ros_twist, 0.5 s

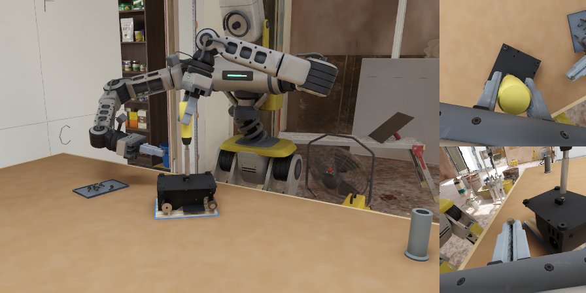R 382 -128 127, -29 94 -20, 96 30 0, 4. L 468 26 258, 26 -22 -94, -65 -76 0, 34. Base. Camera 1280 602 418, -84 -48 -23, -50 87 0

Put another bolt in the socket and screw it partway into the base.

right_twist: {linear: {x: 0.000, y: 0.000, z: 0.000}, angular: {x: 0.00, y: 0.00, z: 0.00}}
right_gripper: {position: 0.000}
left_twist: {linear: {x: -0.049, y: -0.090, z: 0.120}, angular: {x: 0.00, y: 0.00, z: 0.00}}
left_gripper: {position: 0.024}
cmd_vel: {linear: {x: 0.000, y: 0.000}, angular: {z: 0.000}}
